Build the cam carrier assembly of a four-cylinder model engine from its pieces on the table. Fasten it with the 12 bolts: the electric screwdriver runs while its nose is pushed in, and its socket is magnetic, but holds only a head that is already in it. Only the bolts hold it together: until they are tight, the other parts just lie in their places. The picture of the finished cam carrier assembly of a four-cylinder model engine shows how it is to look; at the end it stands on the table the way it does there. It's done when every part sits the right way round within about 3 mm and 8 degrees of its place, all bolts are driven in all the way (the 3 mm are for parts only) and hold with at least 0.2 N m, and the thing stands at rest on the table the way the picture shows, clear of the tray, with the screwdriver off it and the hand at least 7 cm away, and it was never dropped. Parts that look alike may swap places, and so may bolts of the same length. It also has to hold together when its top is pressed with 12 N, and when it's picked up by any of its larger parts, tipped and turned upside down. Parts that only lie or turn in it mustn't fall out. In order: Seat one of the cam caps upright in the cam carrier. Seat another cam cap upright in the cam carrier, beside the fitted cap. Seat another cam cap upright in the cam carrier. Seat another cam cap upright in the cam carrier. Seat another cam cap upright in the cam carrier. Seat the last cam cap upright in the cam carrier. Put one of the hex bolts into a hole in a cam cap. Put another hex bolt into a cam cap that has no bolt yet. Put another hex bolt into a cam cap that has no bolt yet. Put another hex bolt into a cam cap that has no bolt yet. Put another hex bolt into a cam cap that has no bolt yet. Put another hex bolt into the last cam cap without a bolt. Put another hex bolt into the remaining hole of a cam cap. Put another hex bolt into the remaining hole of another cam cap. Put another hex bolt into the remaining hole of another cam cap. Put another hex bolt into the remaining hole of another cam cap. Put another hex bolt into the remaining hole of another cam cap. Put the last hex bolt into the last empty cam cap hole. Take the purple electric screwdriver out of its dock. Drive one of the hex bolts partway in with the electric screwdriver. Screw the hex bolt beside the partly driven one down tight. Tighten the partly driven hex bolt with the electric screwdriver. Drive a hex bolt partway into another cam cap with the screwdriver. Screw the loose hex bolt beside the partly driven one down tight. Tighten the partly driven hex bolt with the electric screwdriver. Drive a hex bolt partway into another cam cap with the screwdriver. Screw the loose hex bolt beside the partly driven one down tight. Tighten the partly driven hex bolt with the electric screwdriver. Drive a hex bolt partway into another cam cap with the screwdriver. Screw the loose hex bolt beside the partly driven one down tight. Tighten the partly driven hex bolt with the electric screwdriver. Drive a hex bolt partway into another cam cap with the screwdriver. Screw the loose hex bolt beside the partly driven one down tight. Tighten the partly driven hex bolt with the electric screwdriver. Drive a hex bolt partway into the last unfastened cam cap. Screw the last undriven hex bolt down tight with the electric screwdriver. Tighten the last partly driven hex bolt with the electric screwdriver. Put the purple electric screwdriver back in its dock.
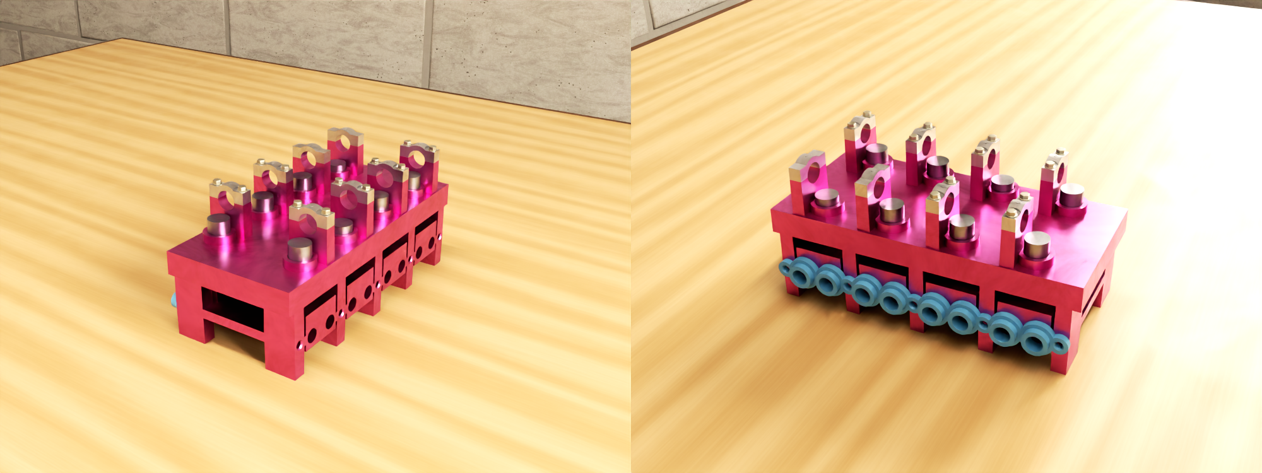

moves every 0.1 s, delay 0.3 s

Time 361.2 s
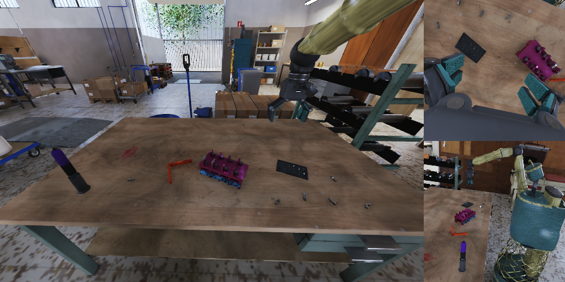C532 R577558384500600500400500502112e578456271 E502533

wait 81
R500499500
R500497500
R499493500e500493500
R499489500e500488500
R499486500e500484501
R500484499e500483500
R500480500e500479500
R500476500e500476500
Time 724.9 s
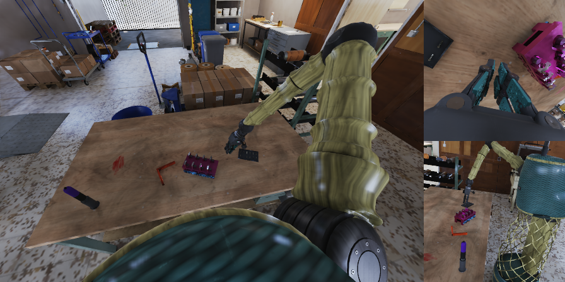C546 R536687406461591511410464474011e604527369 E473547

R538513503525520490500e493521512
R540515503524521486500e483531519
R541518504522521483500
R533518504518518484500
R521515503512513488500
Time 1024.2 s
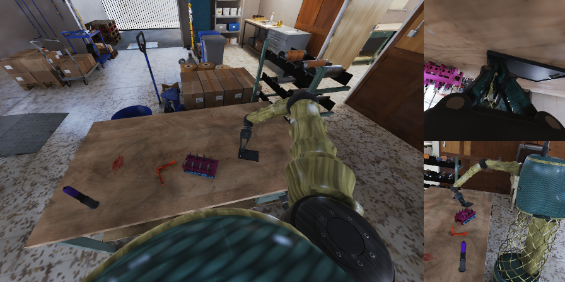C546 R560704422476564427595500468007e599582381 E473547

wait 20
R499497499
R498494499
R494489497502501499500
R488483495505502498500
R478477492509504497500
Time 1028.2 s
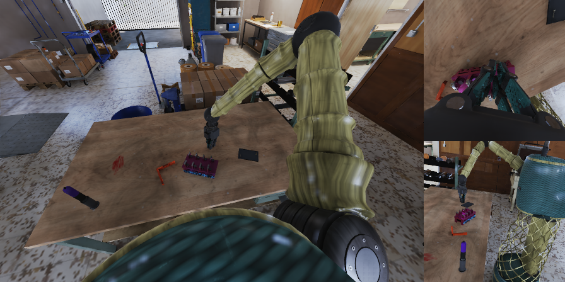C546 R497669401503600500573498431006e570522378 E473547

R456509488510508487500
R455512488510508487500e412507495
R455514489510508487500
R459516489509507487500e421521489
R468516492507506490500
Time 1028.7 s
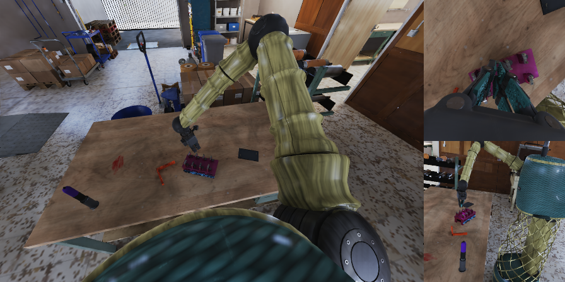C546 R471671393530593520559498419006e531525380 E473547

R479513495505504494500
R490508497
R497504498501500499500
R500502500
hold
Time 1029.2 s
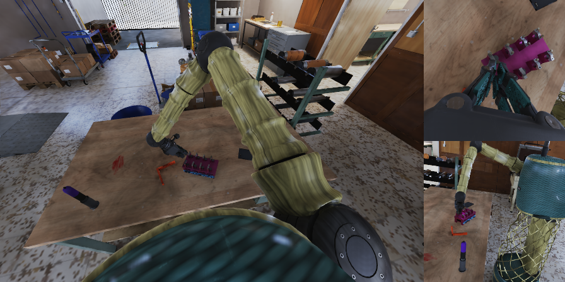C546 R457678390547585526551498414006e503534375 E473547

hold
hold
hold
hold
hold
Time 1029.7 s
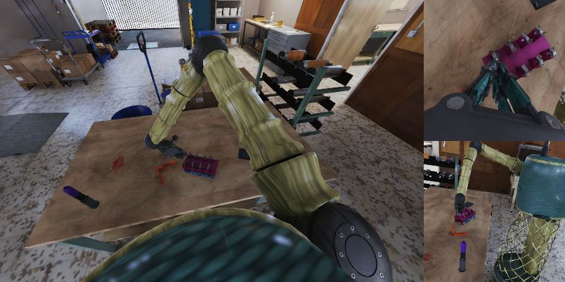C546 R456679390547584526551498414006e502535375 E473547

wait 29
R501500500
R502501501
R503502502
R504502503
R505503503
R504504502
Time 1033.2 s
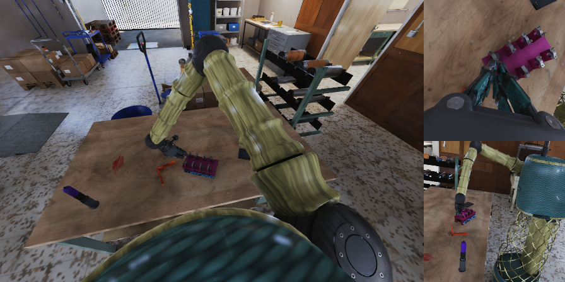C546 R457679390547584526551498414006e502535376 E473547

R504504502
R502503501
R501502500
R500502499e502504502
R500501500
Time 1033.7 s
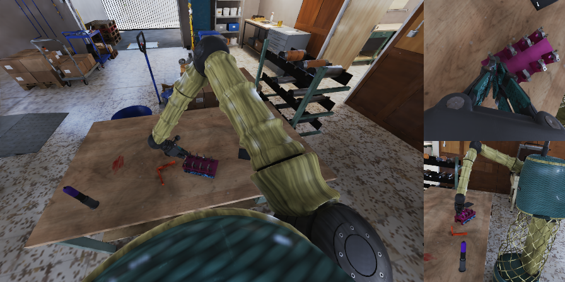C546 R459681392547584526551498414006e503536376 E473547

R500501500
R500501500
R500501499
R500501499
R500501500
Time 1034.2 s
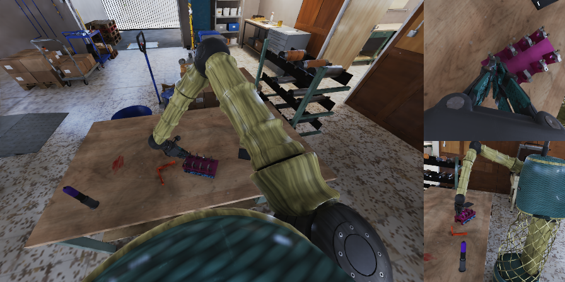C546 R459682391547584526551498414006e504537377 E473547

hold
hold
R500500499
R500501499
R499501499
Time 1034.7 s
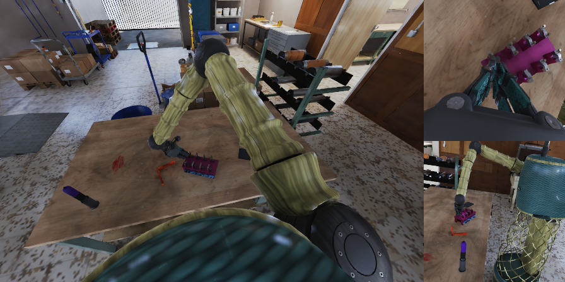C546 R459682392547584526551498414006e504537377 E473547

R499501499
R500501499
R501501500
R501502500
R501502500
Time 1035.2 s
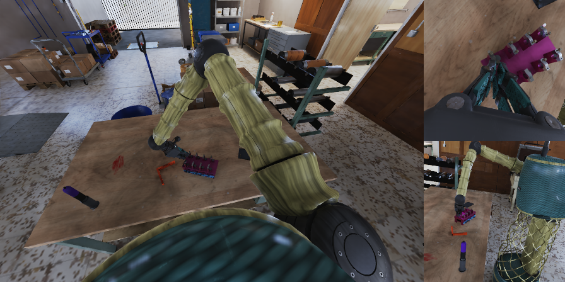C546 R459683391547584526551498414006e503538377 E473547

R500499500
hold
hold
hold
hold
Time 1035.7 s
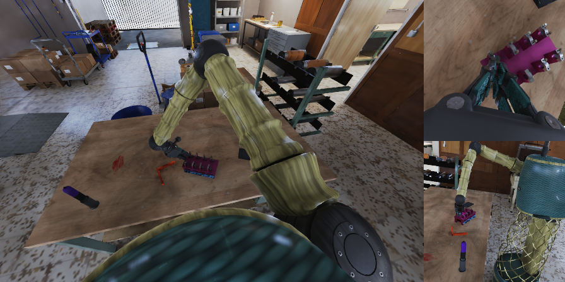C546 R459683391547584526551498414006e503538377 E473547

hold
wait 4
R500501500
hold
R501501500
R500501500
